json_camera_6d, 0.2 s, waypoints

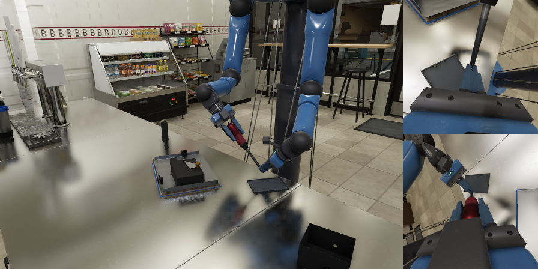R 146 2 1124, 61 79 -5, -79 60 -17, 36. L 258 141 1140, -43 52 74, 55 -50 67, 1. Base. Camera 597, -3 -94 -35
{"right": {"position": [0.146, 0.002, 1.124], "rotation": [0.099, -0.145, -0.985, -0.785, 0.596, -0.167], "gripper": 0.036}, "left": {"position": [0.258, 0.141, 1.140], "rotation": [-0.712, -0.699, 0.071, 0.554, -0.496, 0.669], "gripper": 0.001}, "base": [0.000, 0.000, 0.000]}

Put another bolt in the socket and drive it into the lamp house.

{"right": {"position": [0.146, 0.001, 1.124], "rotation": [0.098, -0.146, -0.984, -0.784, 0.598, -0.167], "gripper": 0.000}, "left": {"position": [0.258, 0.141, 1.140], "rotation": [-0.712, -0.699, 0.071, 0.554, -0.496, 0.669], "gripper": 0.016}, "base": [0.000, 0.000, 0.000]}
